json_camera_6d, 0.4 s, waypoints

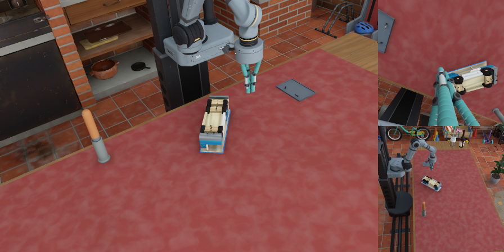R 235 -144 1349, 13 75 65, 24 61 -76, 5. Base. Camera 906, -13 -77 -63
{"arm": {"position": [0.235, -0.144, 1.349], "rotation": [0.963, -0.253, 0.096, 0.235, 0.608, -0.758], "gripper": 0.005}, "base": [0.000, 0.000, 0.000]}

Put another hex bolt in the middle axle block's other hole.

{"arm": {"position": [0.146, -0.121, 1.354], "rotation": [0.981, -0.005, -0.195, -0.141, 0.669, -0.729], "gripper": 0.000}, "base": [0.000, 0.000, 0.000]}
